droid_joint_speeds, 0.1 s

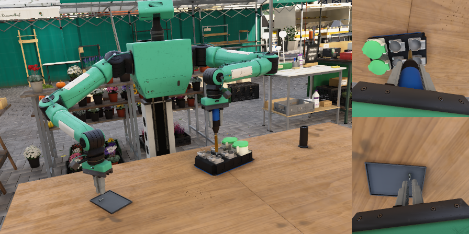R joints 49 56 -64 85 -111 79 73, 595 -431 46, 0 0 -100, -73 -68 0, 8. L joints 82 32 -89 107 82 -89 74, 541 95 213, 0 0 -100, -1 -100 0, 36. Torso joints 679. Base. Camera 1671 -445 600, -92 29 -27, 32 94 -7

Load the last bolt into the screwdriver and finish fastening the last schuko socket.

[-0.07, -0.07, 0.01, -0.10, -0.05, -0.07, 0.32, 0.92, -0.03, -0.02, -0.02, -0.03, -0.03, 0.03, -0.01, 1.00, 0.000, 0.000, 0.000, 0.00]
